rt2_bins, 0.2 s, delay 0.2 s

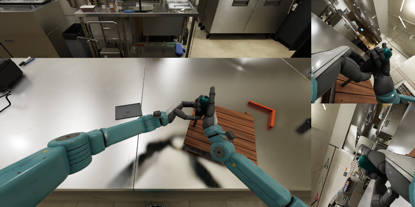R 518 -143 223, 46 79 41, 87 -50 -1, 0, tips 67 96 78, 20 29 80, 5 25 66. L 493 -181 149, -34 -94 7, -94 34 0, 32, tips 14 -24 124, 21 -72 126, 4 -70 125. Base. Head 0 48. Camera 152 0 591, 67 0 -74, 0 -100 0

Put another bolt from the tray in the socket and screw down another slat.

0 127 128 128 128 129 134 255 128 128 128 128 128 128 128 128 128 131 135 128 128 128 128 107 128 136 128 128 121 128 128 121 128 128 128 128 128 128
